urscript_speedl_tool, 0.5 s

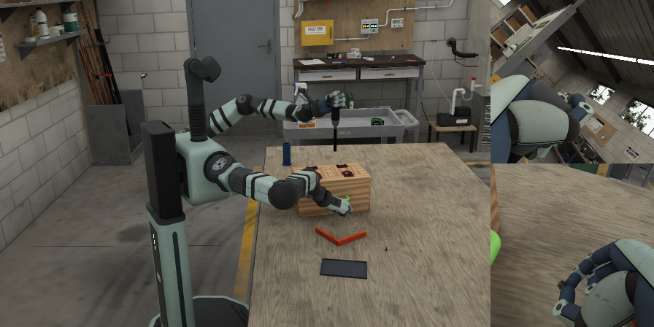R 324 834 1675, 18 82 54, 94 1 -33, 0, tips 15 34 90, 16 46 91, 6 38 53, -8 36 47. L 308 390 1679, 8 -30 -95, -96 23 -15, 0, tips 33 -54 86, 17 -30 64, 5 -28 61, -8 -26 55. Base. Camera 892, -2 34 94, 100 5 0

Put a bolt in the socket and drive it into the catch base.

speedl(in_tool([0.047, 0.031, -0.029, 0.12, 0.39, -0.15]), a=5) # right
rq_move(255) # right
set_thumb([0.000, 0.000, 0.000]) # right
set_index([0.000, 0.000, 0.000]) # right
set_middle([0.000, 0.000, 0.000]) # right
set_ring([0.000, 0.000, 0.000]) # right
speedl(in_tool([0.007, 0.005, 0.011, -0.01, 0.01, -0.01]), a=5) # left
rq_move(255) # left
set_thumb([0.000, 0.000, 0.000]) # left
set_index([0.000, 0.000, 0.000]) # left
set_middle([0.000, 0.000, 0.000]) # left
set_ring([0.000, 0.000, 0.000]) # left
set_base([0.000, 0.000, 0.000])
